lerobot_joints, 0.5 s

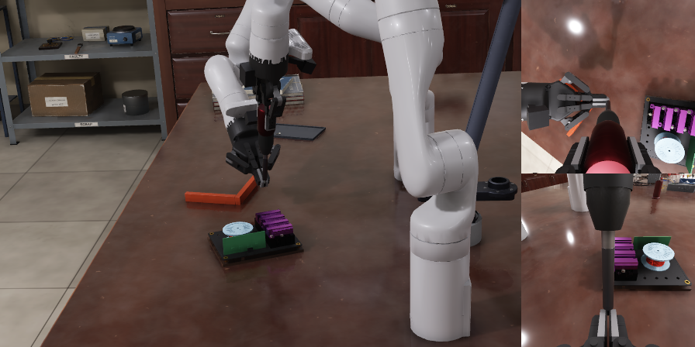R joints -38 66 -47 106 -11 49 125, 395 -155 838, -33 78 -52, 92 38 -1, 2. L joints 65 20 20 99 -18 47 -63, 366 -82 1001, 12 -29 -95, -42 85 -31, 37. Camera 175 1571 1524, 12 -92 -36, -99 -10 -7
{"right_j1.pos": -38.3, "right_j2.pos": 66.2, "right_j3.pos": -46.9, "right_j4.pos": 106.1, "right_j5.pos": -11.4, "right_j6.pos": 49.1, "right_j7.pos": 124.6, "right_grip.pos": 2, "left_j1.pos": 64.7, "left_j2.pos": 20.2, "left_j3.pos": 19.6, "left_j4.pos": 98.5, "left_j5.pos": -17.6, "left_j6.pos": 46.5, "left_j7.pos": -62.7, "left_grip.pos": 44}

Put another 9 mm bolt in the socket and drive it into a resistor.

{"right_j1.pos": -38.4, "right_j2.pos": 66.3, "right_j3.pos": -47.1, "right_j4.pos": 106.1, "right_j5.pos": -11.5, "right_j6.pos": 49.2, "right_j7.pos": 124.7, "right_grip.pos": 0, "left_j1.pos": 67.8, "left_j2.pos": 20.6, "left_j3.pos": 23.7, "left_j4.pos": 98.6, "left_j5.pos": -19.5, "left_j6.pos": 47.1, "left_j7.pos": -80.0, "left_grip.pos": 0}
